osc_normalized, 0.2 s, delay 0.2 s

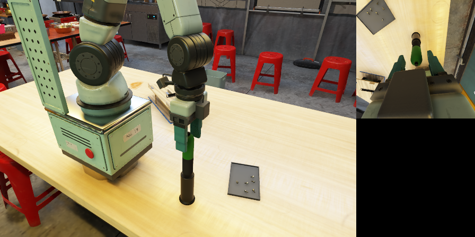R 2 -320 219, 0 0 -100, -100 0 0, 60. Camera -430 -567 579, 72 46 -51, 54 -84 -1

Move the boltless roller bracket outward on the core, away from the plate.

[-0.001, 0.000, 0.084, 0.000, 0.000, 0.000, -0.28]
